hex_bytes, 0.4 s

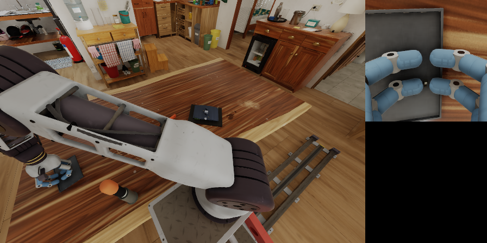R -563 600 162, -2 98 -19, -72 -14 -68, 7, tips 18 -11 130, 18 12 131, -18 11 131, -18 -12 131. Base. Head -34 50. Camera 1367, 0 77 64, 100 0 0

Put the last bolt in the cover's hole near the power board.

7FE7FC818800800800F12800800800800800800800800800800800800800800800800800
